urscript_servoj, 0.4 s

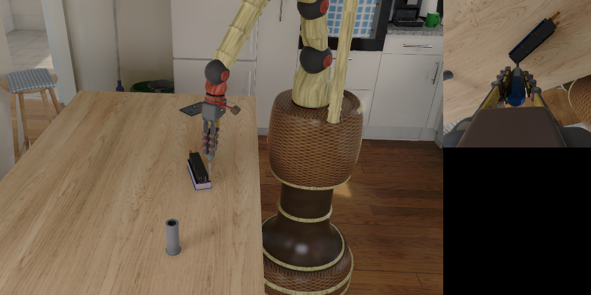R joints -44 15 25 102 -2 34 68, 424 371 172, 6 3 -100, -38 -92 -5, 29. Torso joints 221. Base. Camera 329 1735 944, 4 -87 -49, -100 -5 1
servoj([-0.7671, 0.2569, 0.4440, 1.7818, -0.0402, 0.5886, 1.1944])
rq_move(199)
set_torso([0.221])
set_base([0.000, 0.000, 0.0000])

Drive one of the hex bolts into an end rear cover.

servoj([-0.7643, 0.2620, 0.4471, 1.7809, -0.0304, 0.5836, 1.1839])
rq_move(227)
set_base([0.000, 0.000, -0.0001])
